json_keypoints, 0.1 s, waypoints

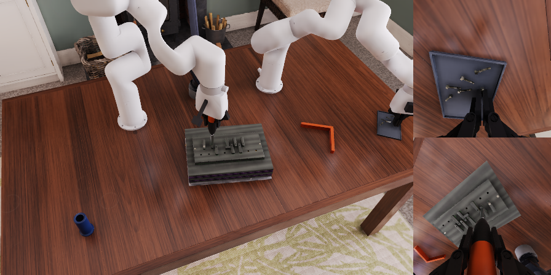R 378 -88 992, 2 1 -100, -78 -62 -2, 30. L 477 721 790, 13 -8 -99, 50 87 0, 2. Camera 1114 -387 1861, -60 23 -77, 35 94 1
{"right": {"points": [375.4, -88.9, 1111.6, 397.2, -72.4, 992.1, 358.4, -103.2, 991.1]}, "left": {"points": [461.2, 730.2, 908.8, 482.7, 730.7, 790.2, 471.7, 711.4, 790.2]}}

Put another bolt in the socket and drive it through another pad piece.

{"right": {"points": [374.6, -88.0, 1105.8, 383.2, -82.6, 985.9, 367.6, -95.0, 985.8]}, "left": {"points": [461.3, 730.4, 908.7, 482.6, 730.1, 790.1, 471.9, 712.1, 790.1]}}
